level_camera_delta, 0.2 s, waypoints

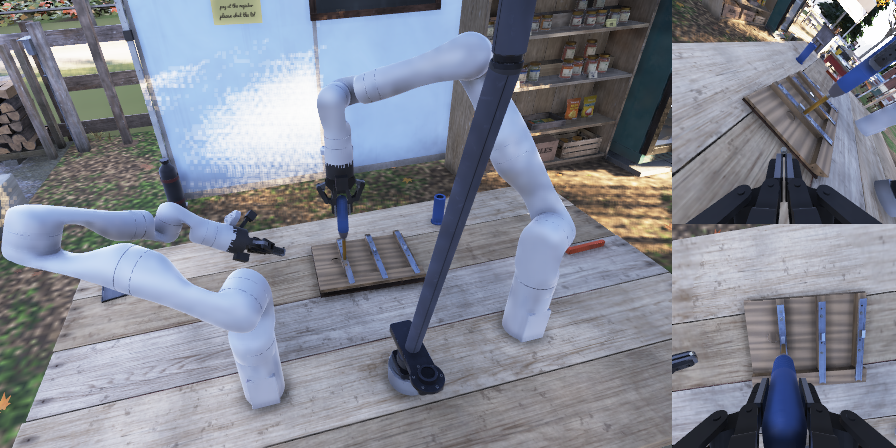R -13 613 992, 1 100 0, 100 -1 10, 32. L -212 736 960, 82 53 24, 55 -59 -59, 2. Camera 1596, -3 56 83, 100 5 0

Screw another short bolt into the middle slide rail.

R500505500500500500490 L530502501528517499499
